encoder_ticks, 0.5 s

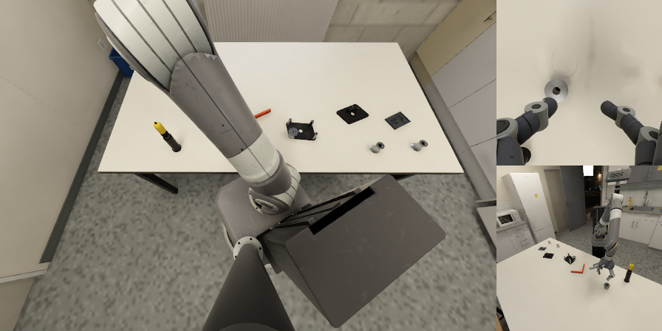R joints -36 28 -34 110 -3 48 112, 591 31 127, 11 -15 -98, -58 -81 5, 61, tips 0 -43 176, 30 122 159, 0 41 178, -30 124 157. Torso joints 680. Base. Head -30 68. Camera -11 128 764, 32 -19 -93, -50 -87 0
1636,2366,1660,3297,2015,2592,3325,61,0,-43,176,30,122,159,0,41,178,-30,124,157,680,0,0,2048,1706,2823

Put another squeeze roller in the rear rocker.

1662,2449,1713,3234,2063,2561,3294,62,0,-43,176,30,126,156,0,42,178,-30,124,157,680,0,0,2048,1707,2823
